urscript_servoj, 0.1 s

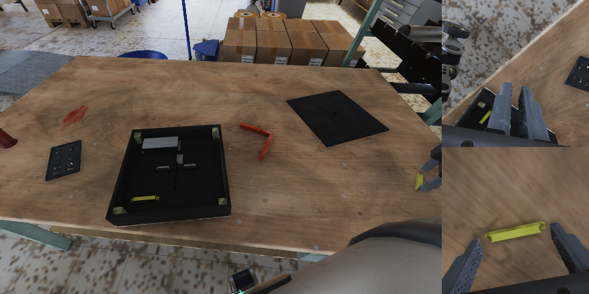R joints 103 100 -138 59 -72 60 102, 180 -709 792, 0 0 -100, -54 84 0, 79. L joints 119 69 -114 110 -79 91 -40, 399 330 1016, -1 1 -100, 98 19 0, 10. Torso joints 411. Base. Head -20 50. Camera 113 -26 1280, 61 -22 -77, -33 -94 0
servoj([1.7942, 1.7427, -2.4000, 1.0255, -1.2584, 1.0411, 1.7830]) # right
rq_move(71) # right
servoj([2.0850, 1.1987, -1.9840, 1.9125, -1.3839, 1.5870, -0.6991]) # left
rq_move(231) # left
set_torso([0.411])
set_base([0.000, 0.000, 0.0000])
set_head([-0.3404, 0.8712])

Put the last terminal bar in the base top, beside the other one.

servoj([1.6985, 1.7012, -2.4057, 1.0068, -1.1560, 0.9807, 1.7545]) # right
servoj([2.0893, 1.1979, -1.9813, 1.9101, -1.3796, 1.5930, -0.7003]) # left
set_torso([0.408])
set_base([0.000, 0.000, 0.0001])
